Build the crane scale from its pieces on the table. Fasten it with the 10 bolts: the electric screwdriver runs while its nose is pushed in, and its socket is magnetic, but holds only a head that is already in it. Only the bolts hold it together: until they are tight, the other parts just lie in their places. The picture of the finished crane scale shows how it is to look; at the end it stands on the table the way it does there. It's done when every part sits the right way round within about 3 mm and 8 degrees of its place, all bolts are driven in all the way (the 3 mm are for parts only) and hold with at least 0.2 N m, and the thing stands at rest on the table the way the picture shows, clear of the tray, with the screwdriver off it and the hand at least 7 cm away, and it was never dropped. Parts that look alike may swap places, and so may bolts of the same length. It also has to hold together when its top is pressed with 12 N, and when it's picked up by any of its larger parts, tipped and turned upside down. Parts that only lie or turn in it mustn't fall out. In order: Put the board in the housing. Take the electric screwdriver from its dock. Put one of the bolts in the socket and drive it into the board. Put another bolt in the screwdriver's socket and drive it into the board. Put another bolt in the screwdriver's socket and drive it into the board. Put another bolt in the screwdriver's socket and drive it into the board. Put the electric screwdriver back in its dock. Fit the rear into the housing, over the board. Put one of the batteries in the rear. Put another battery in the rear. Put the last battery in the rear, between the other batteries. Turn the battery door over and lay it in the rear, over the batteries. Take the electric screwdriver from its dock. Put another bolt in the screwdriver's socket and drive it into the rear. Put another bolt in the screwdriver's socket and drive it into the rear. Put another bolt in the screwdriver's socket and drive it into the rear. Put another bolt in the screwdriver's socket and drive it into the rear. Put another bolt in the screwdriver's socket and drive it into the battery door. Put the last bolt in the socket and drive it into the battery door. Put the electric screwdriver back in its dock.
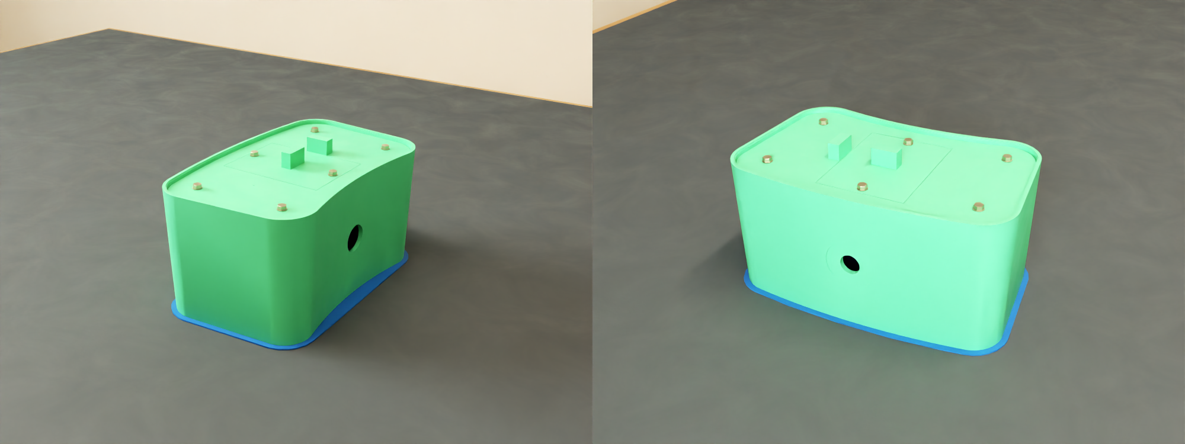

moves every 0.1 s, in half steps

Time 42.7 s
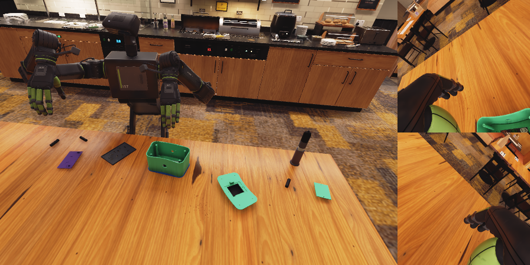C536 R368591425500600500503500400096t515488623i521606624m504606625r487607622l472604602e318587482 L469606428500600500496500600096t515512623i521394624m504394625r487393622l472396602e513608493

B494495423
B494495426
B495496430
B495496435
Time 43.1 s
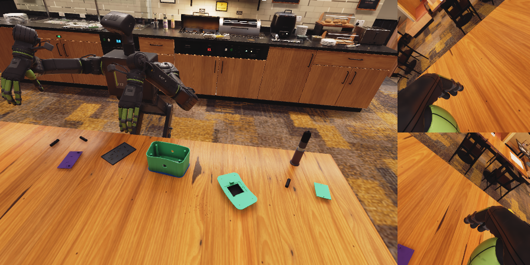C536 R339591438500600500483500401096t515488623i521606624m504606625r487607622l472604602e300587507 L439606421500600500516500599096t515512623i521394624m504394625r487393622l472396602e492608474

B496496441
B496497450
B497498460
B498498470
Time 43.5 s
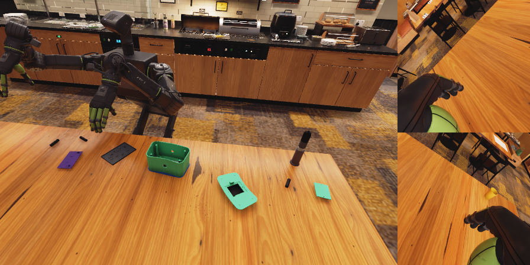C536 R317591454500600500467500406096t515488623i521606624m504606625r487607622l472604602e291587527 L413606420500600500533500594096t515512623i521394624m504394625r487393622l472396602e476608464

B499499480
hold
hold
hold
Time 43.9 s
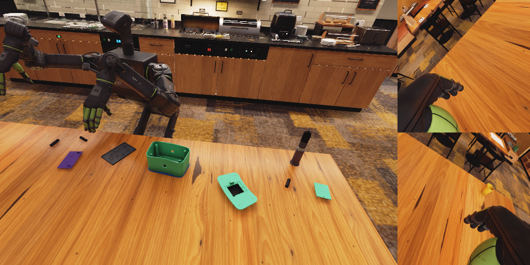C536 R314591456500600500464500407096t515488623i521606624m504606625r487607622l472604602e290587531 L409606420500600500535500594096t515512623i521394624m504394625r487393622l472396602e472608462

hold
hold
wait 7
Li498500500m500512501r500507501l500501500
Li496500500m500543488r500533498l502518507
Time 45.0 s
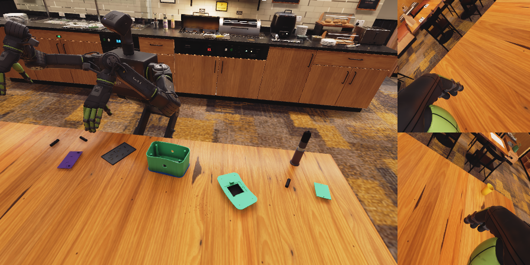C536 R315591456500600500465500407096t515488623i521606624m504606625r487607622l472604602e290587531 L409606420500600500535500594096t515512623i521394624m504394625r487393622l472396602e472608462

Li495500500m501559464r502561474l505549500
Lm502544455r502555453l507563474
Li498500500m502520465r504531452l505544455
Lr502506471l503515461
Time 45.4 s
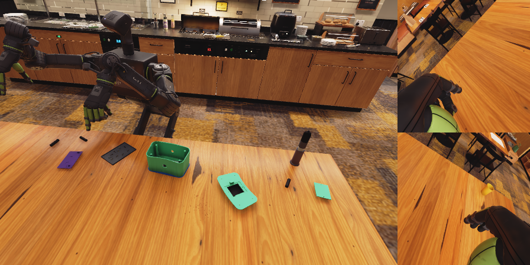C536 R315591456500600500465500407096t515488623i521606624m504606625r487607622l472604602e290587531 L409606420500600500535500594072t515512623i516396624m506455582r490459579l478461581e472608462

Lm500502493r500501488l501501482
Lm500500495r500500494l501500493
Rt500501500i499498501 Lm500500497l501500496
Rt501514502i497488503m500488501r500494501l500499500
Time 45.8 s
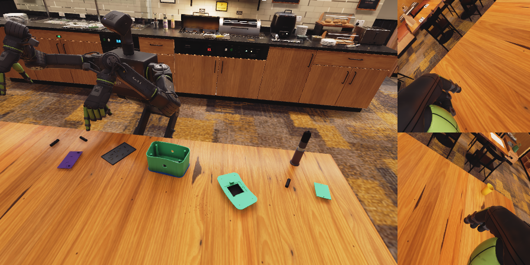C536 R315591456500600500465500407096t515488623i521605624m504606625r487607622l472604602e290587531 L409606420500600500535500594072t515512623i516395624m506456575r490460566l479461561e472608462

Rt503542492i495467505m500457488r500467498l501482507
Rt505552469i497457502m502441464r502438474l504451500
Rt505540458i499461498m502456455r502444453l506437474
Ri500477497m502480465r503469451l505456455
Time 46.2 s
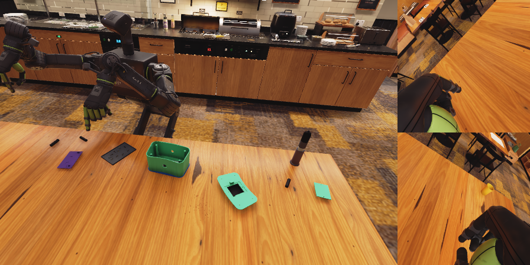C536 R315591456500600500465500407000t520542599i517562628m505548593r489546598l476555602e290587531 L409606420500600500535500594072t515512623i516395624m506456575r490460566l479461560e472608462

Ri500490498r501493472l502484459
Rt500501494i500495499m500498493l500500482
Rt500500496i501494498m500500495r500500495l500500494
Rm500500497l500500497
